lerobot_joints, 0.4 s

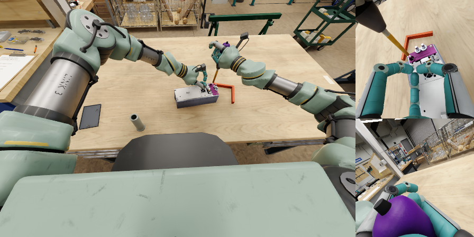R joints 60 56 -72 106 -18 -17 -108, 654 -188 248, 84 55 -1, 24 -39 -89, 10, tips 0 -1 138, -14 -8 56, 18 -12 84. L joints 99 0 -136 74 27 20 161, 570 -175 103, 11 -80 -59, -98 -19 7, 8, tips 0 12 132, 10 -6 133, -10 -6 132. Torso joints 314. Base. Camera 93 -6 571, 49 -2 -87, -5 -100 0
{"right_j1.pos": 60.4, "right_j2.pos": 55.6, "right_j3.pos": -71.7, "right_j4.pos": 105.9, "right_j5.pos": -18.3, "right_j6.pos": -17.1, "right_j7.pos": -107.6, "right_grip.pos": 7, "right_thumb_x.pos": 0.0, "right_thumb_y.pos": -0.9, "right_thumb_z.pos": 137.9, "right_index_x.pos": -13.7, "right_index_y.pos": -8.2, "right_index_z.pos": 56.5, "right_middle_x.pos": 18.2, "right_middle_y.pos": -12.0, "right_middle_z.pos": 84.5, "left_j1.pos": 98.9, "left_j2.pos": -0.2, "left_j3.pos": -136.0, "left_j4.pos": 73.6, "left_j5.pos": 27.0, "left_j6.pos": 20.2, "left_j7.pos": 161.0, "left_grip.pos": 5, "left_thumb_x.pos": 0.0, "left_thumb_y.pos": 12.2, "left_thumb_z.pos": 132.5, "left_index_x.pos": 10.1, "left_index_y.pos": -6.1, "left_index_z.pos": 132.8, "left_middle_x.pos": -9.9, "left_middle_y.pos": -5.8, "left_middle_z.pos": 132.2, "t1.pos": 314.1, "forward.pos": 0.0, "left.pos": 0.0, "turn_left.pos": 0.0}

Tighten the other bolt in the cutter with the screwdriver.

{"right_j1.pos": 64.5, "right_j2.pos": 56.5, "right_j3.pos": -74.9, "right_j4.pos": 106.8, "right_j5.pos": -14.9, "right_j6.pos": -18.0, "right_j7.pos": -108.0, "right_grip.pos": 0, "right_thumb_x.pos": 0.0, "right_thumb_y.pos": 1.6, "right_thumb_z.pos": 136.8, "right_index_x.pos": 11.3, "right_index_y.pos": 11.9, "right_index_z.pos": 19.5, "right_middle_x.pos": -22.6, "right_middle_y.pos": 2.0, "right_middle_z.pos": 21.1, "left_j1.pos": 98.9, "left_j2.pos": -0.1, "left_j3.pos": -136.0, "left_j4.pos": 73.7, "left_j5.pos": 27.1, "left_j6.pos": 20.1, "left_j7.pos": 161.0, "left_grip.pos": 5, "left_thumb_x.pos": 0.0, "left_thumb_y.pos": 11.8, "left_thumb_z.pos": 132.4, "left_index_x.pos": 10.1, "left_index_y.pos": -6.2, "left_index_z.pos": 132.7, "left_middle_x.pos": -9.4, "left_middle_y.pos": -5.5, "left_middle_z.pos": 132.2, "t1.pos": 314.2, "forward.pos": 0.1, "left.pos": -0.1, "turn_left.pos": 0.0}
